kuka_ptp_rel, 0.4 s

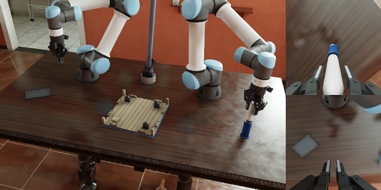R joints -36 -37 125 88 90 -31, 330 -454 275, 0 0 -100, 9 100 0, 11. L joints -50 -7 121 114 88 -100, 428 635 185, 2 -3 -100, 77 64 -1, 45. Camera 1724 401 1075, -80 -20 -56, -25 97 1

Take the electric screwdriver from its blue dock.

L: PTP_REL {A1 1.32, A2 -0.12, A3 -0.99, A4 -0.80, A5 1.68, A6 1.31}
